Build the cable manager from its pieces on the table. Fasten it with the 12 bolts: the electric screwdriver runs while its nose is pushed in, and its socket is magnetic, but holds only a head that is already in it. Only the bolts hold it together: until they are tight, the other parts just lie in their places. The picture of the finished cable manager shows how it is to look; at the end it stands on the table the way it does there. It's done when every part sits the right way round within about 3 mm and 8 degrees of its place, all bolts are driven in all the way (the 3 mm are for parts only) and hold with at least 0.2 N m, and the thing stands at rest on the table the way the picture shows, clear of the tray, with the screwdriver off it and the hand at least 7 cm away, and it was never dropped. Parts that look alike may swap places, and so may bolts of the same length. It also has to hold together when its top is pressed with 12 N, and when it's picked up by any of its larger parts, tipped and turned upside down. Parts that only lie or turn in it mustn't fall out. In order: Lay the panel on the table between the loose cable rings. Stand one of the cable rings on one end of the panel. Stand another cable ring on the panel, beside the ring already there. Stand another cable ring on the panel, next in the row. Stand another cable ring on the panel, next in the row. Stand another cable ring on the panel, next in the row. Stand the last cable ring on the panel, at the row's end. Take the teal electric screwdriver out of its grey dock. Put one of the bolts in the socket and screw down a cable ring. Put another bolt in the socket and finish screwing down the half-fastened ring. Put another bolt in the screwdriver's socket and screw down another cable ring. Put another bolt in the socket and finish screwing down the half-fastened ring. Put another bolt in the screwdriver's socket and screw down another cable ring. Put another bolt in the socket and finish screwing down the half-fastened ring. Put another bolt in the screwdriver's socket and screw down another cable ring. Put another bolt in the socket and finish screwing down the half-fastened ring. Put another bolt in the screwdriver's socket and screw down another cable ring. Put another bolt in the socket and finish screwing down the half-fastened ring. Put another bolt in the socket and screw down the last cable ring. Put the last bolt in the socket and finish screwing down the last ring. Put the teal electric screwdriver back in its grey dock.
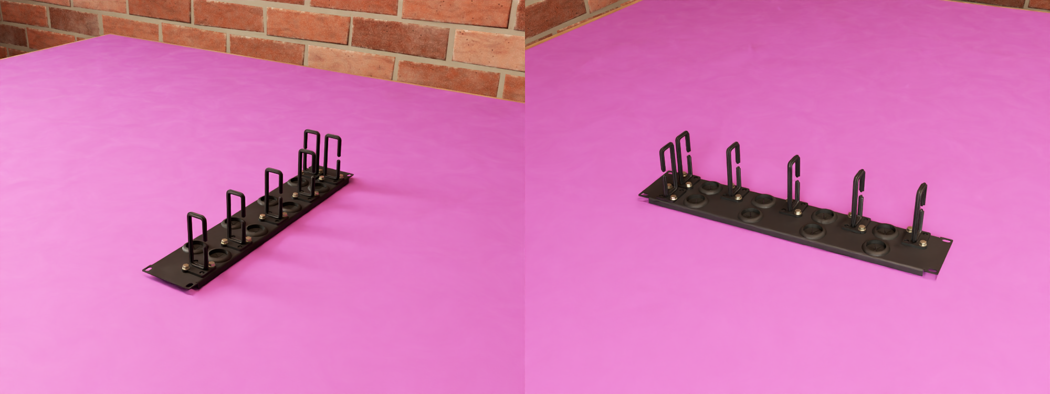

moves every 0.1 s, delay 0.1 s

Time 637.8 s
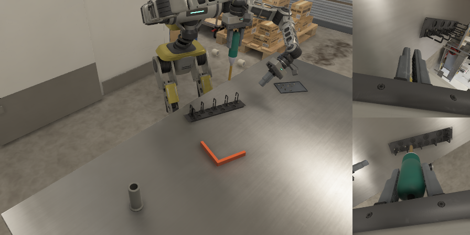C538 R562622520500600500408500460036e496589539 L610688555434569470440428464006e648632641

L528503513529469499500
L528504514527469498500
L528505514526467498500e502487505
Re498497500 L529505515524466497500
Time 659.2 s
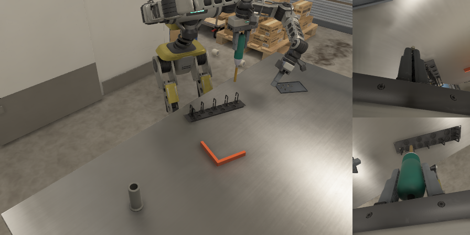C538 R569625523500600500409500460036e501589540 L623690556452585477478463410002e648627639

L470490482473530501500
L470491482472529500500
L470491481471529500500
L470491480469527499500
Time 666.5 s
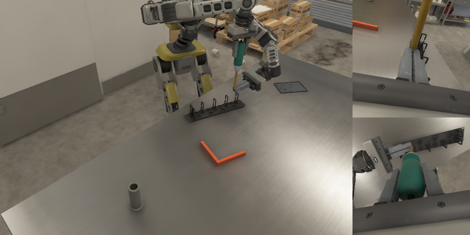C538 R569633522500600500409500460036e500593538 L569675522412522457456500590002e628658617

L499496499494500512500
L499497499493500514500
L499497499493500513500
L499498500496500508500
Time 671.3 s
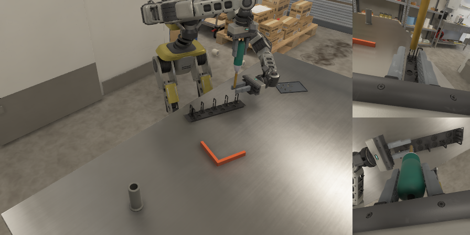C538 R569632522500600500408500460036e500593539 L569674522410498456456500590022e621667617

R495495506 L508500505500500499496
R490510512 L514503512501501497500
R486525517 L518506519502501494487
R484533520 L519511528505501490500
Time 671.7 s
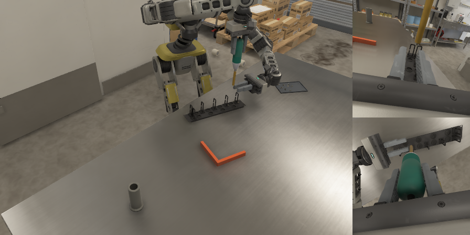C538 R567632525501600500409500460036e497592537 L572674524410500457457500590018e623666620

R484535519 L517514533506501487492
R487533515501499500500 L511516529506502488500
R492530509 L503518521505502491500
R497528504 L496519509502501494500
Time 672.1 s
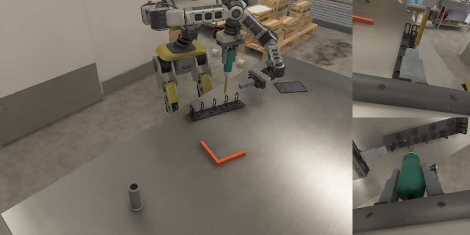C538 R561647533501600500409501459036e488599533 L579680537411519459458500591000e632661631

R500524501e500508498 L493518501
R501517500 L494514498
R501509500 L497512498
R501504500 L499509499
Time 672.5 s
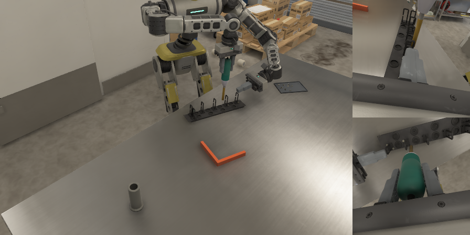C538 R560657533501600500409501459036e487603532 L577686539412524460459501591000e632662632

L500510501
L501510501502500499500
hold
hold
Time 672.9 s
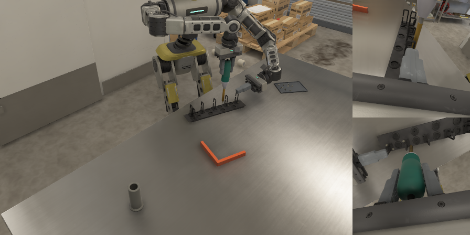C538 R560659534501600500409501459036e488604532 L577687538411522460459501591000e631663631

hold
hold
hold
hold
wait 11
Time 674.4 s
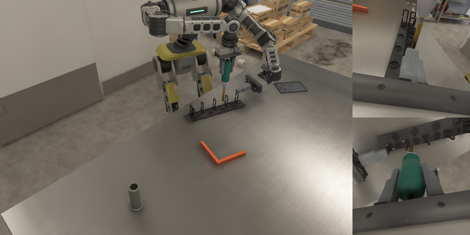C538 R560659534501600500409501459036e488604532 L577687538411522460459501591000e631663631

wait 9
R501500499
R502501499
R503502500
R503503500
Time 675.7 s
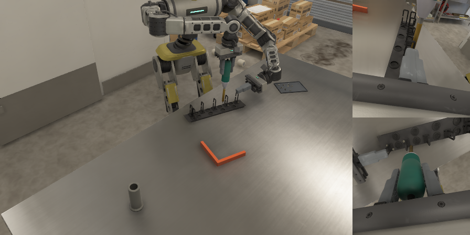C538 R560659534501600500409501459036e488604532 L577687538411522460459501591000e631663631

R502503500
R501502500
R500502500
R500502499
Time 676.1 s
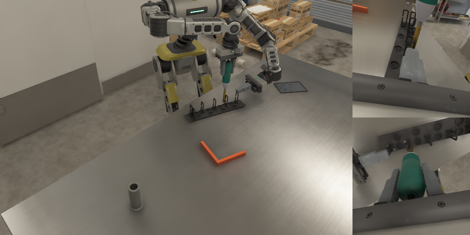C538 R561661534501600500409501459036e489605532 L577687538411522460459501591000e631663631

R500502499
R501502499
R501502500
R501502500
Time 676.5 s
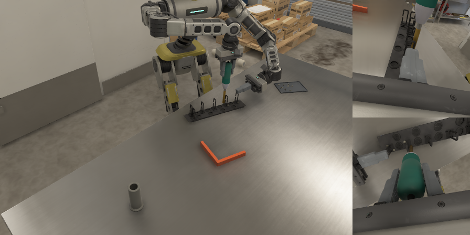C538 R561662534501600500409501459036e489605532 L577687538411522460459501591000e631663631

R501502499
hold
hold
hold
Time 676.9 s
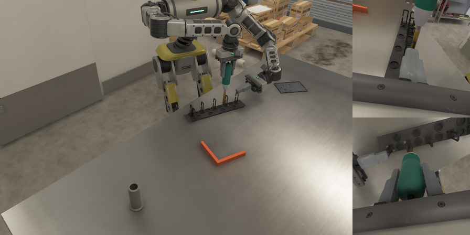C538 R561663534501600500409501459036e489606532 L577687538411522460459501591000e631663631

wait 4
R500500500
R500502499
R500503499
R500504499
R500506500
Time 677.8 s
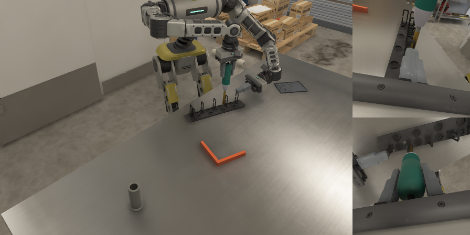C538 R561663534501600500409501459036e489606531 L577687538411522460459501591000e631663631

R500507500
R500507500
hold
hold
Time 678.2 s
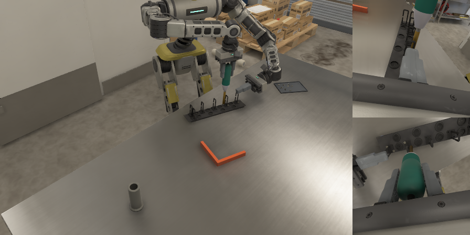C538 R561664534501600500409501459036e489607531 L577687538411522460459501591000e631663631

hold
hold
hold
R500506499
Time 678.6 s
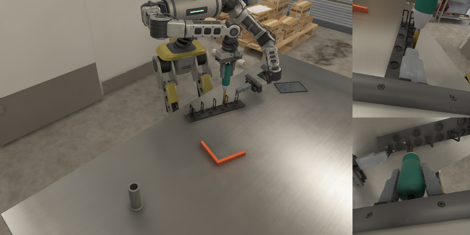C538 R561664534501600500409501459036e489607531 L577687538411522460459501591000e631663631

hold
hold
hold
hold
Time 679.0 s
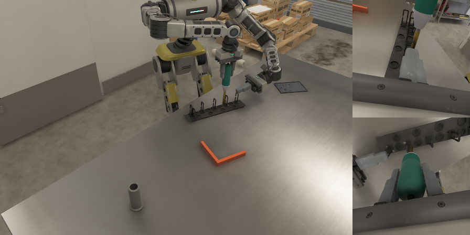C538 R561664534501600500409501459036e489607531 L577687538411522460459501591000e631663631

hold
hold
hold
hold
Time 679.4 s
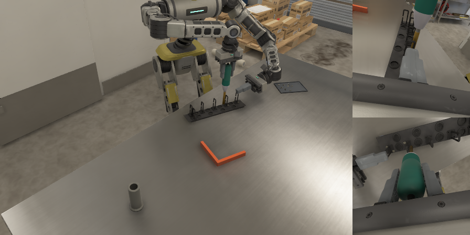C538 R561664534501600500409501459036e489607531 L577687538411522460459501591000e631663631

hold
hold
hold
hold
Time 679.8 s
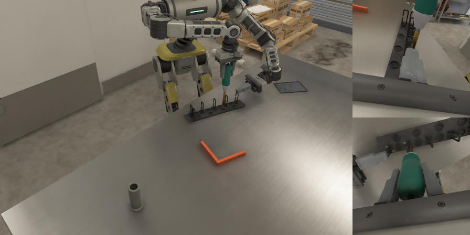C538 R561664534501600500409501459036e489607531 L577687538411522460459501591000e631663631

hold
hold
hold
hold
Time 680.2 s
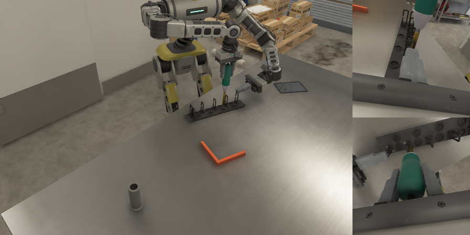C538 R561664534501600500409501459036e489607531 L577687538411522460459501591000e631663631

hold
hold
hold
hold
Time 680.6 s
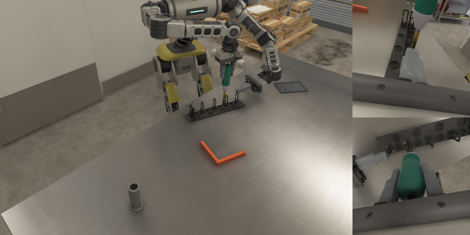C538 R561665534501600500409501459036e489607531 L577687538411522460459501591000e631663631

hold
hold
hold
hold
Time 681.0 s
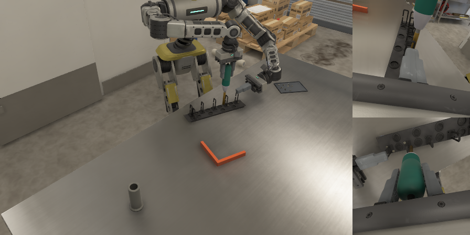C538 R561665534501600500409501459036e489607531 L577687538411522460459501591000e631663631

hold
hold
hold
R501504500
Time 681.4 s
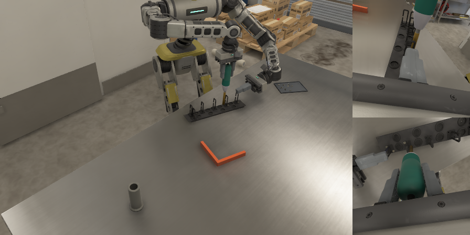C538 R561665534501600500409501458036e489607531 L577687538411522460459501591000e631663631

hold
hold
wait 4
R501504499
hold
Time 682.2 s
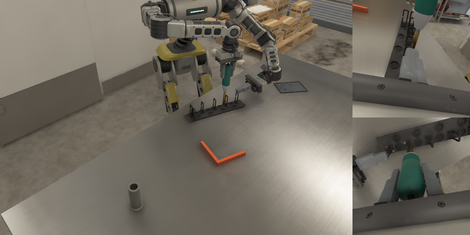C538 R561665534500600500409500459036e489607531 L577687538411522460459501591000e631663631

hold
hold
hold
R500503499
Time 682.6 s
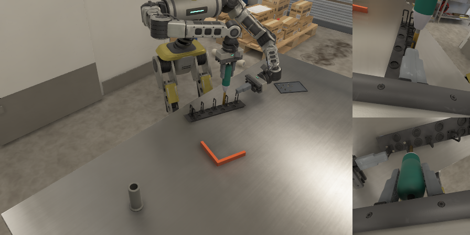C538 R562665534500600500409500459036e489607531 L577687538411522460459501591000e631663631

R500501499
R500499499
R500498500
R500498500
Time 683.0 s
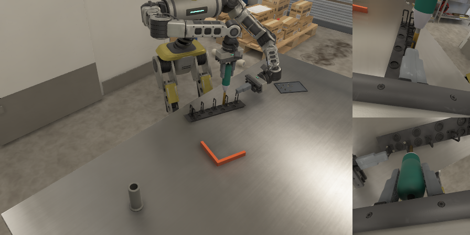C538 R561664534501600500409501459036e489607531 L577687538411522460459501591000e631663631

hold
hold
hold
hold
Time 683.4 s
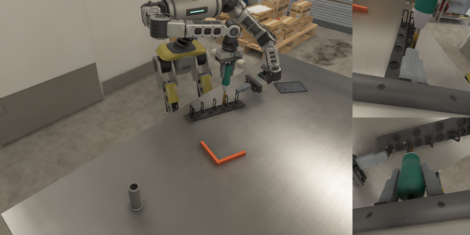C538 R561664534501600500409501459036e489607531 L577687538411522460459501591000e631663631

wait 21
R500496500
R500494499
R500490498
R499487497 L501509501
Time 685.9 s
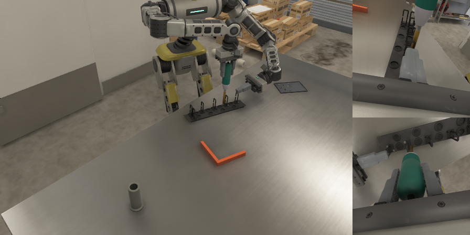C538 R561662534501600500409501459036e489606531 L577687538411522460459501591000e631663631

R499479498
R499470497 L500505502
R499461494 L500500502
R499456490 L502493502500500497500
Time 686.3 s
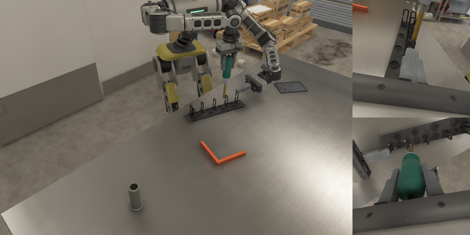C538 R561652532501600500409501459036e488602532 L576687538411523460459501591000e631663631

R501455485 L508487503497501493500
R503456481 L516488506494504487500
R504457479499501500500 L525497511490507480500
R503462481 L532505514487509475514e517477509
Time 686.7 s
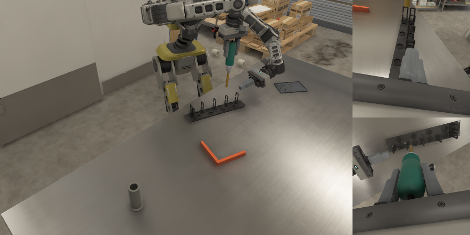C538 R561632525501600501409501459036e491594535 L581683540414533462463512592000e635659633

R503472487 L536509514487512473507
R502483493 L537509513487514472500
R501492497 L537509513488515473500
L537508514489517474504
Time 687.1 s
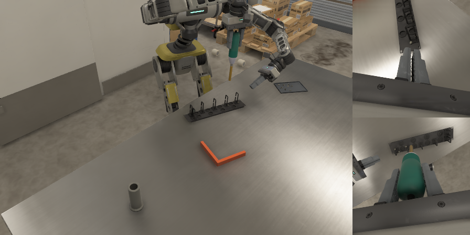C538 R562622520501600500409501460036e495588538 L597687546426559467492541591004e641650636

L537507514491519474500
L537507514492520474503
L536507514493521475500
L537507514495522476500
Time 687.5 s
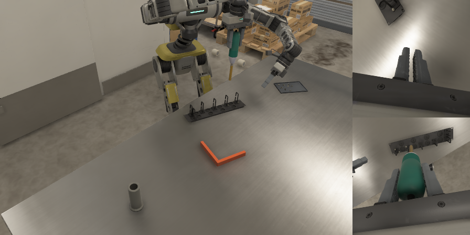C538 R562622520501600500409500460036e496588539 L613690553446581476535548580008e644643638

L538507514497523477500
L538507514498524477504
R500499500 L538508515500525478500
L538507515502526479500
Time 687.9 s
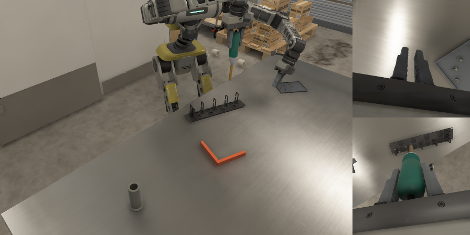C538 R562622520501600500408500460036e496588539 L630693559470595487575532558012e645639638

L538506515503526480500
L534504513504523482500
L525503509504517487500
L515502505503511492505
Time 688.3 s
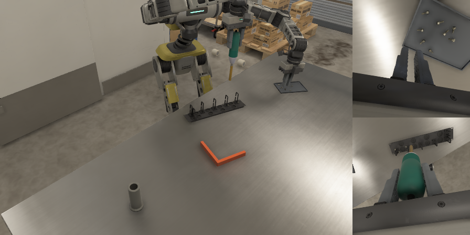C538 R563622520501600500408500460036e496588539 L646695565495600498596505527012e646636638

L506501502
L501500501500502499497
hold
hold
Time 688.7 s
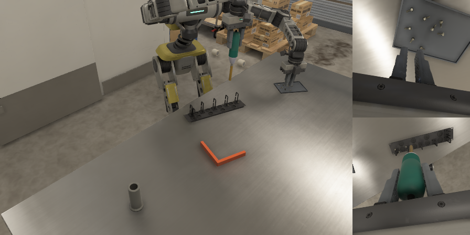C538 R563622520501600500408500460036e496588539 L648696566500600500598500519014e646636638

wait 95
L500501500500500500497
L500504500500500500507
L499508501500501500500
L499512501500502500500
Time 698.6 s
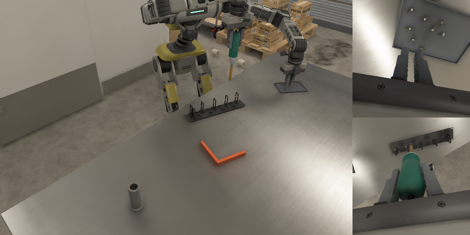C538 R563622520501600500408500460036e496588539 L648697566500600500598500520011e646636638

L499514501500502500500
L500512501
L501509500500501500503
L500507500
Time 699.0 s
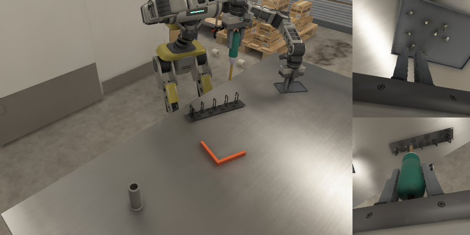C538 R563622520501600500408500460036e496588539 L648702566500600500598500517011e646638638

L499505500500500500495
L499503500
L500502500
L500502501
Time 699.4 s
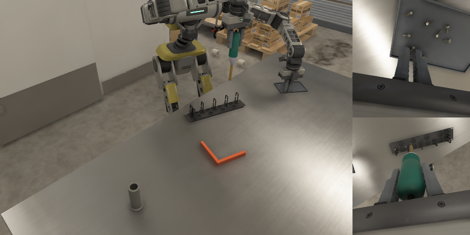C538 R563622520501600500408500460036e496588539 L648704566500600500599500517009e645639637

hold
hold
L500500501500500500503
L500500501500500500503
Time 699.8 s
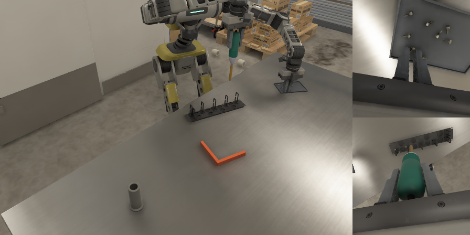C538 R562622520501600500408500460036e496588539 L648705566500600500599500517009e645639637

L500500501500500500495
hold
L500500500500500500495
hold
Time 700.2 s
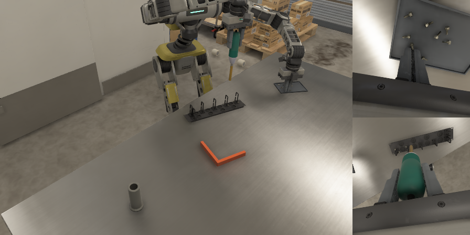C538 R563622520501600500408500460036e496588539 L648705566500600500599500517002e646639638

hold
hold
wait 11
R505502502 L500499500
R517509508 L499495500
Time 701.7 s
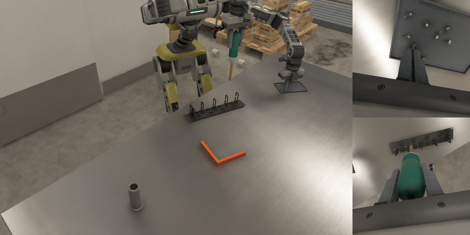C538 R563622520501600500408500460036e496588539 L648705566500600500599500517002e645639638

R522512511 L496490498499498502500
R514507507500499500500 L489485493498492505500
L480483487497486509500
R499498500 L470484481496480515500
